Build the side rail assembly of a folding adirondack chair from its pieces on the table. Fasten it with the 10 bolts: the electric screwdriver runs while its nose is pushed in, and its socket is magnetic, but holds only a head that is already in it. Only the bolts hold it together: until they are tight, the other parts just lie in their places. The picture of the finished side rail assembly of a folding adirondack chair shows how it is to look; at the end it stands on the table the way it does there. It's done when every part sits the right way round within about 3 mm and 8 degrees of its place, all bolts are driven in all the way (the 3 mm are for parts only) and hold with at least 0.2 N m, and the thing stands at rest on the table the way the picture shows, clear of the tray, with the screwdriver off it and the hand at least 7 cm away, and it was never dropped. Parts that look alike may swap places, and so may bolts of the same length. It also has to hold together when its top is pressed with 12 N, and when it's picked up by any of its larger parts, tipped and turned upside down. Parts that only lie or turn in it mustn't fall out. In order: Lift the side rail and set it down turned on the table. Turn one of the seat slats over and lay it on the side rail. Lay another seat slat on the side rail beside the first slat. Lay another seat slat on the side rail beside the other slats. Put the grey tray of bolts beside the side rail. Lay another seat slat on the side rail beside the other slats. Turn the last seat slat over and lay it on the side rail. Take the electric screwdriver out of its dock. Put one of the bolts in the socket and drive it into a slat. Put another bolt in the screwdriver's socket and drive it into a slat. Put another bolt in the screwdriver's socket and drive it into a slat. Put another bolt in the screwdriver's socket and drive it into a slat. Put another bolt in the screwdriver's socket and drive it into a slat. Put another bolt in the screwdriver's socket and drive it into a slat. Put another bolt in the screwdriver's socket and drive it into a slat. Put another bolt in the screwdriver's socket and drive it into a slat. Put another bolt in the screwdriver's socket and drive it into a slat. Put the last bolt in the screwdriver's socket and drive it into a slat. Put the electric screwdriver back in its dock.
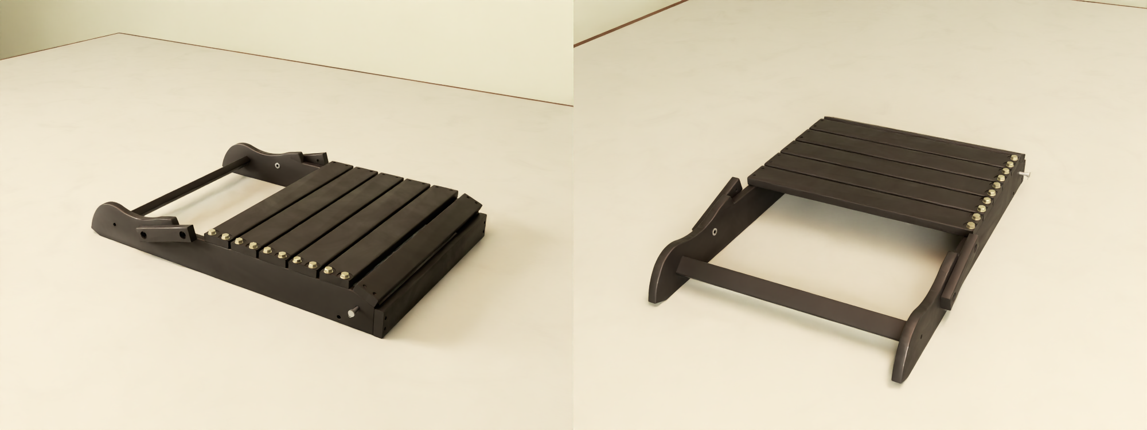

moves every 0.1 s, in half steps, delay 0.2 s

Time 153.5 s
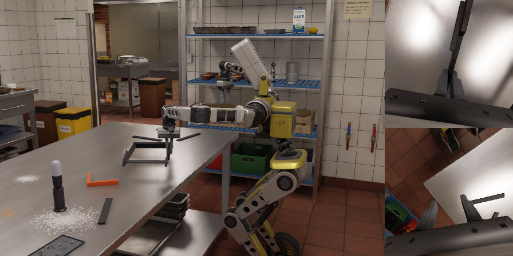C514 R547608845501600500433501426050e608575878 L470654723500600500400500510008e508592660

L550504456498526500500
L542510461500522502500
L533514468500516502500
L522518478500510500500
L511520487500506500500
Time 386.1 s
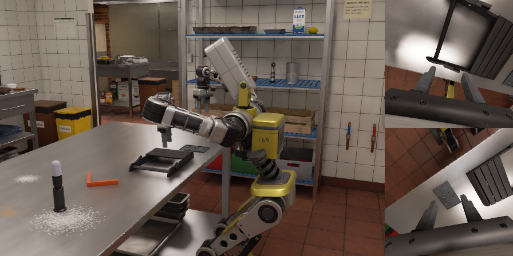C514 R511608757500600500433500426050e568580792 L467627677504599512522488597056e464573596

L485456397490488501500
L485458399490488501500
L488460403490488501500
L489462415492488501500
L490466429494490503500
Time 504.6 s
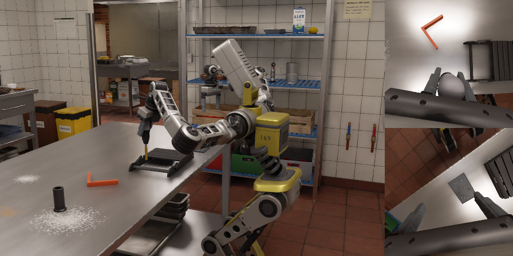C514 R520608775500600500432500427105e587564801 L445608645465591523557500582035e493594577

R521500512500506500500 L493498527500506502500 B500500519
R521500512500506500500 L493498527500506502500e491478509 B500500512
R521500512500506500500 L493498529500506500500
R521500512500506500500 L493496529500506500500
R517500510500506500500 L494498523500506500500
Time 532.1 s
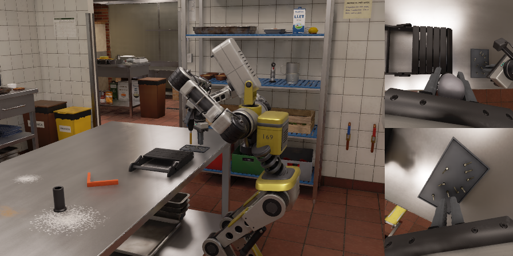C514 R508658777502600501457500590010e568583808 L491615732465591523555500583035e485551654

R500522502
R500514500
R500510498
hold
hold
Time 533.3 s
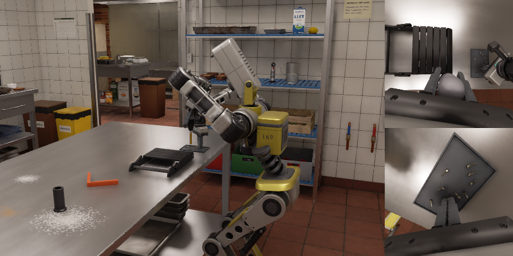C514 R507663777502600501457500590002e566585808 L491615732465591523555500583035e485551654

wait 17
R500496500
R500488500498500502500
R493478495494496505500
R487470489489492511500
R472464479478484520500
R456462466467476530500
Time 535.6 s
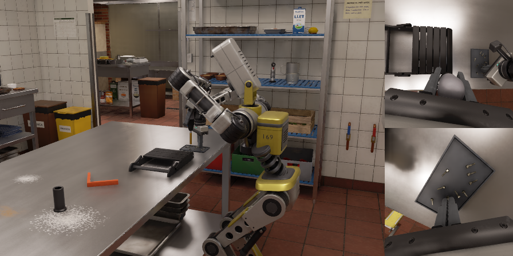C514 R506660776499600498455501589002e569584809 L491615732465591523555500583035e485551654

R441466454456468539500
R434468447449462548500
R432470443443458552500
R429470441443460554500
R429474441449466552500 L496498498
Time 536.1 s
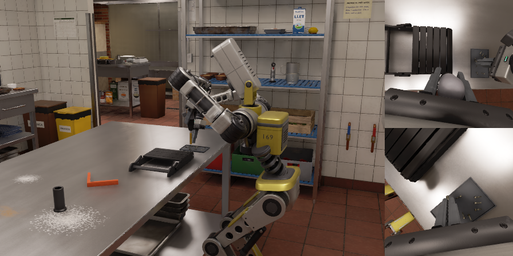C514 R493651765473587460431512571002e575593811 L491615732465591523555500583035e485551654

R433478439457472545500 L490500497502500500500
R437488436468480536500 L475500495508500497500
R443498438478488524500e444536486 L461500492512500495500
R452510443489494513500 L447498490515500492500e470524447
R460516450497498506500 L437496491519500490500
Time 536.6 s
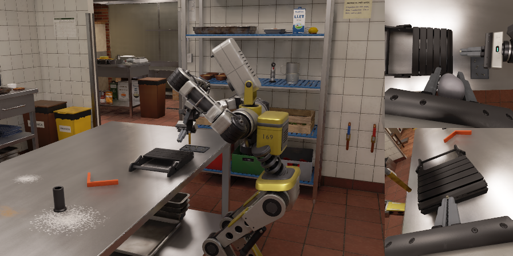C514 R475646750461551423412502547002e564606809 L488615732466590527555496583035e482554649

R472518461 L433496491523500489500
R483520474 L428504490523500489500
R492512485 L430502489523500489500
R499508490 L434500489521500490500
L447502490519500490500
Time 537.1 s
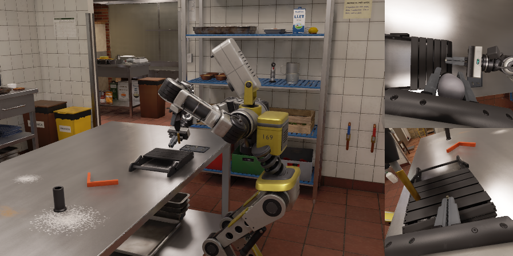C514 R467650739460547421411500545002e555608806 L470616729475587543554476581035e473564633

L459502492515500492500
R500500500 L473502495510500497500e496514480
L484502498
L494500499502500500500
L498500500
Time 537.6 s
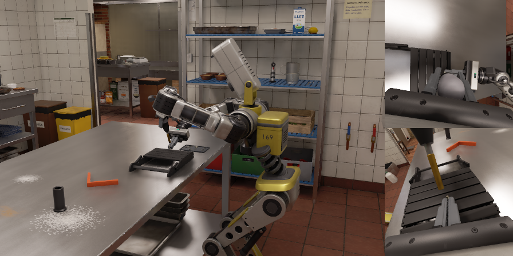C514 R467651738460547421411500545002e554608806 L459617727480581555552462576035e470571625

hold
hold
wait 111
L500500500
L500504502
L503510506
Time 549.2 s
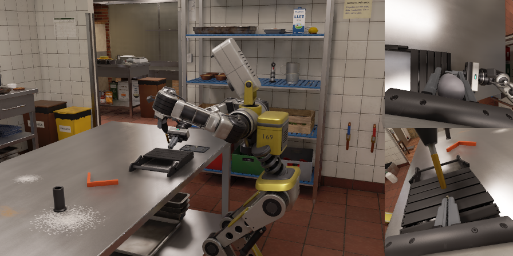C514 R467651738460547421411500545002e554608806 L458617727480581555552461576035e470571625

L503514508
L503514508
R500498500 L503512508
L503508506
L500504504
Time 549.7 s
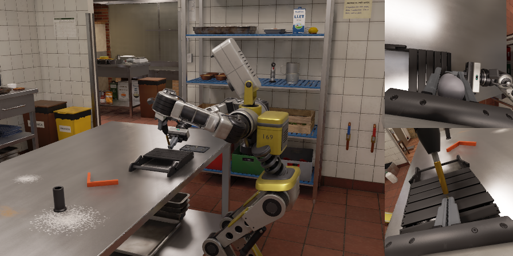C514 R467651738460547421411500545002e554608806 L458621729480581555552461576035e469572627

L500502502
L500504502
hold
L502506502
L502506502
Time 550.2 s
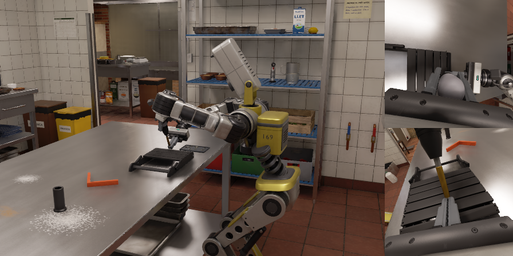C514 R467651739460547421411500545002e555608806 L458622730481581555552461576035e469572628

L502506502
L502506502
L502506504
L502508504
L500508504
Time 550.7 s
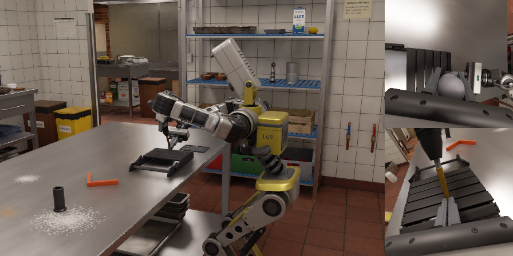C514 R467651739460548422411500545002e554608806 L459622730480581555552461576035e469573628

L500508502
hold
hold
L500502500
L500498498
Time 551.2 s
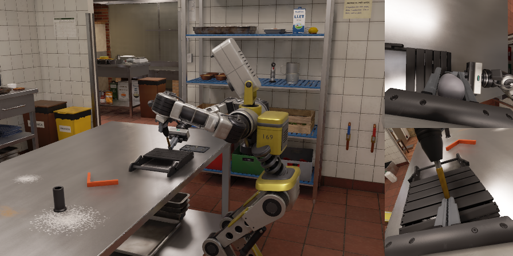C514 R467651739460548422411500545002e555608806 L459623730481581555552461576035e469573628

L500496498
L500496498
L500496498
hold
hold
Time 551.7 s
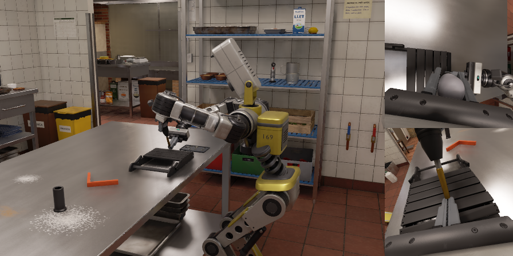C514 R467651738460547421411500545001e554608806 L459622730481581555552461576035e469573628

hold
hold
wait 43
R500500500500500500514
R500500500500500500512
hold
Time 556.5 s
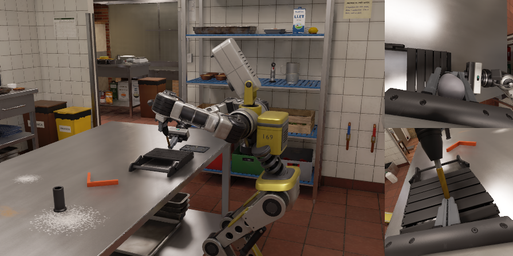C514 R467650738460547421411500545002e554608806 L459622730481581555552461576035e469573627

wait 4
R502498502
R505494508
R510488515 L500496500
R515482525
R524480538 L502494500
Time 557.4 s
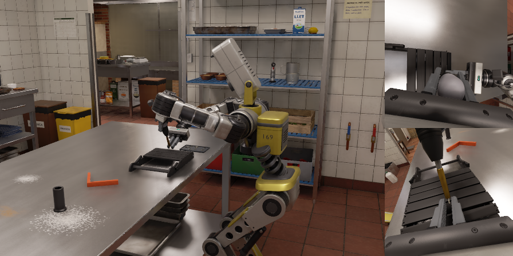C514 R467650739460547421411500545013e556608807 L459622730480581555552461576035e469573628

R535480547500502496496 L510494499496500500500
R542486552501508486500 L524492499492500503500
R544492552503516472500 L538494502489500507500
R541500544505528453500 L553496504483500510500e516460538
R536504536506540439500 L563498507479500510500
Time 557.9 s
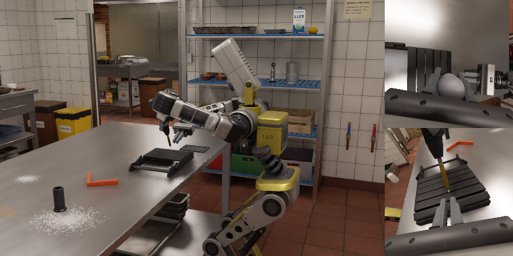C514 R476645751460550423413506549008e567603810 L462621730479583552553465577035e470569630

R533508531507550431500 L567496507479500508500
R531510527508556427500 L565496507479500508500
R531510525513564430500 L565496507479500510500e533458561
R533510525515568436500 L565496507479500510500
R535508522518572440500 L559496506483500510500
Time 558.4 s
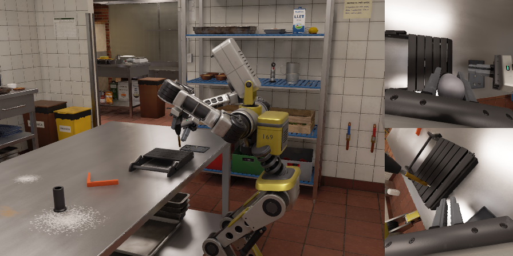C514 R485647759469575442456542579008e570589810 L478621731471589535555485582035e477558645

R535508522518576444500e486456485 L547498505487500507500
R537508522521578450500e487470489 L530500503490500503500
R537508524523580455500 L516500502494500501500
R535508522526580461500e479476488 L506500501
R532510521527576467500e477486488
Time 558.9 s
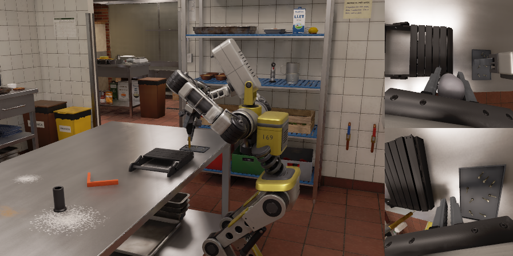C514 R495649766484595474537531588008e567578807 L490620733465591524555500583035e483553655

R528518517524562475500 L500500500
R521524512518544482500e475502493
R511526505509526491500
R504526502504512496500e488518503
R502516500
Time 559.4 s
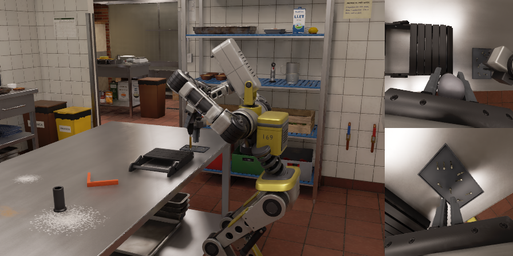C514 R502654770500600498582501557008e561577805 L491621733465591523555500583035e483554655

R500508500
hold
hold
hold
hold
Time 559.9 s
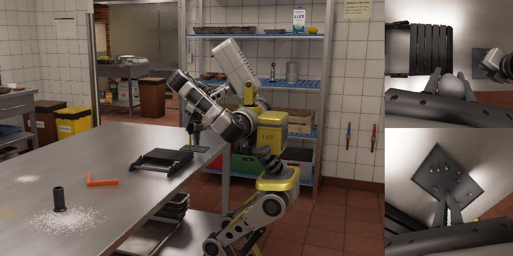C514 R502657770501600499584500555008e561579805 L491621733465591523555500583035e483553655

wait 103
L500500500
L498500500
L494502501
L492504503500500502500
L490506503
L492506503
L496504500
L500502498
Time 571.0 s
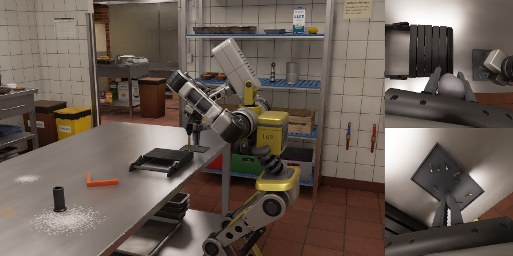C514 R502657770501600499584500555008e561579805 L489622733464590523555500583035e482554656

L500502498
L500502500
hold
L502502500
hold
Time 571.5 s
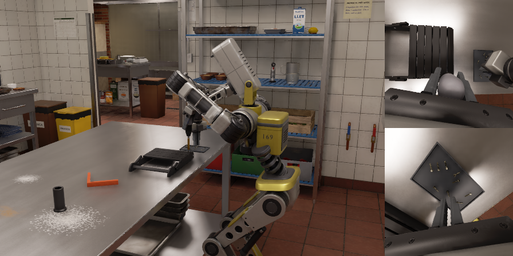C514 R502657770501600499584500555008e561579805 L488623733464590523555500583035e482555656

hold
hold
hold
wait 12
R500504500 L500500500
R500510500 L500498500
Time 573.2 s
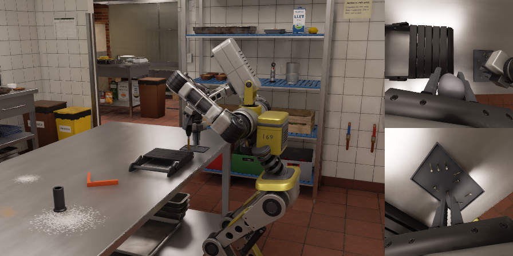C514 R502657770501600499584500555008e561579805 L489623733464590523555501583035e482555656

R500518500 L502496500
R500524500 L504494498
R500524500 L508494497
R500522500 L510496497
R498514500 L510500497
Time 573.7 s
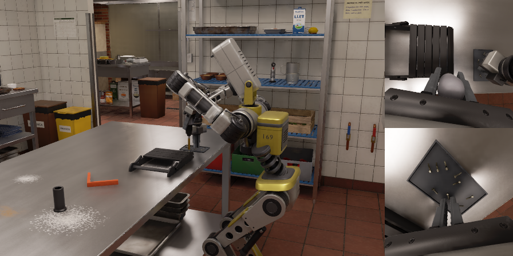C514 R502661770501600499584500555008e559581805 L490622733464590523555500583035e482554656

R500508500
R502504500 L502502500
hold
R500502500 L500502500
R500502500500500500492
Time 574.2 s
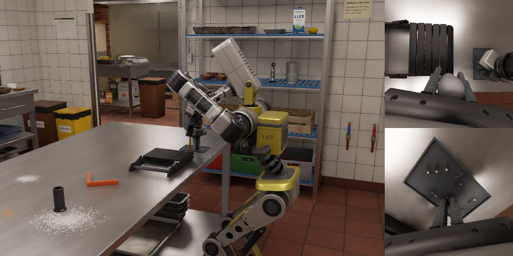C514 R502664770501600499584500555008e559582806 L491623733464590523555500583035e483554656

hold
L500502500
hold
hold
hold
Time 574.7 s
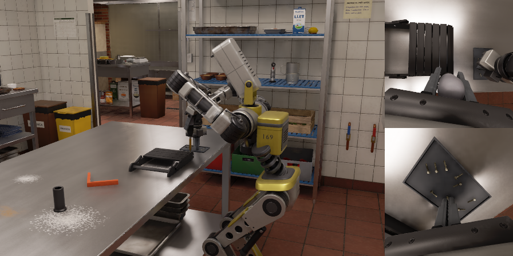C514 R502664770501600499584500555002e559582806 L491623733464590523555500583035e483554656

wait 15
L500500498
hold
L502500498
L504500500
L502500502
L498500504
hold
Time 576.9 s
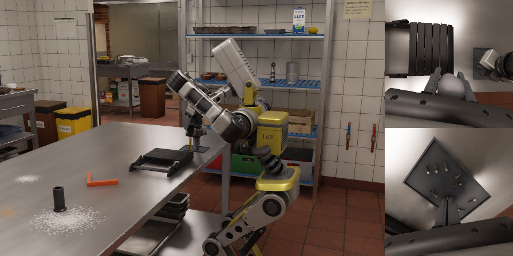C514 R502664770501600499584500555002e559582806 L491623732464590524555500583035e483554656

L494500503
L494498501500500500500
L498498498
L502498496
L504498498
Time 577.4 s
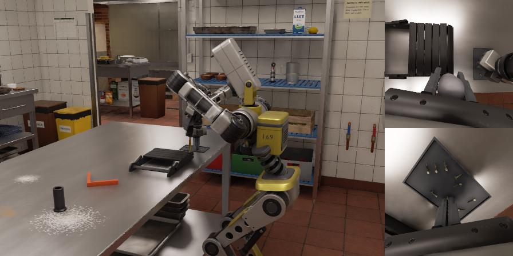C514 R502664770501600499584500555002e559582806 L490623733465591523555501583035e482555656

hold
L504498502
L502498502
L500500502
L498500500
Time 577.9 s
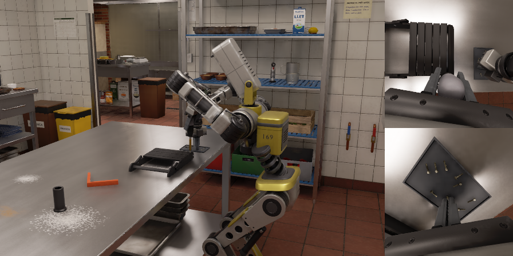C514 R502664770501600499584500555002e559582806 L491623732464591523555501583035e483554656

hold
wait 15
R500500500
R500494500 L500500500
R500486500
R496474498496492502500 L500502500
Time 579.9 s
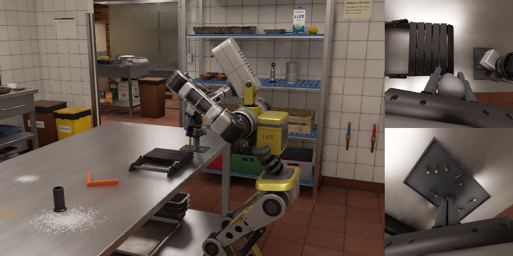C514 R502664770501600499584500555002e559582806 L491624733464591523555501583035e482555656

R489466495493480507500 L502502500
R481464490486462516500 L502502500
R474468483478444522500 L502502498
R470476479475430529500
R465482476474424535500 L502500500
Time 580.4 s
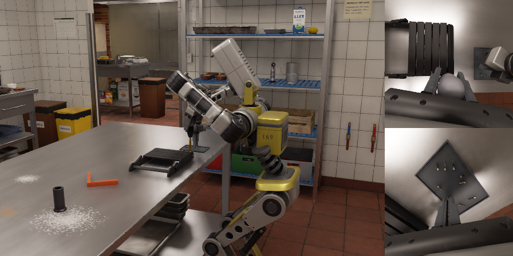C514 R499656769494599491570511570002e564583807 L491624733464591523555501583035e482555656

R463484476474422543500e523532512 L500500500
R463482478477422549500 L500500500e504496500
R463478478480424554500 L500500500
R465480478482426558500
R467482477485430564500 L500502500
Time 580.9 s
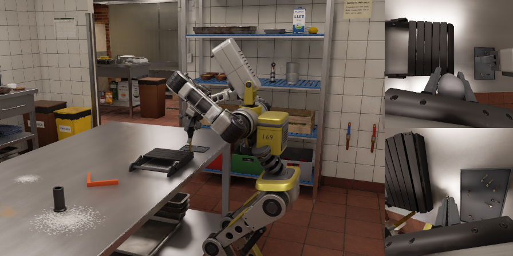C514 R490651762477588459500542591002e569592810 L491625732464591523555500583035e483554656

R467484475487436568500 L500500500
R467486471492442571500
R468488467492446573500
R465492459493456567500
R459498452496466555500
